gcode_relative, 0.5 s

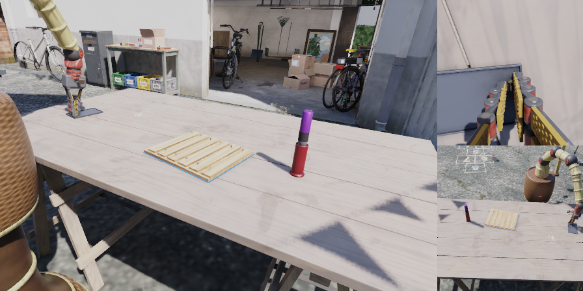R 596 289 23, -15 4 -99, -96 23 15, 10. Base. Camera -214 -897 437, 82 40 -41, 45 -89 4

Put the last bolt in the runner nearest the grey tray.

G91 G1 X0.5 Y0.1 Z0.2 A0.0 B0.0 C0.0 S7.1
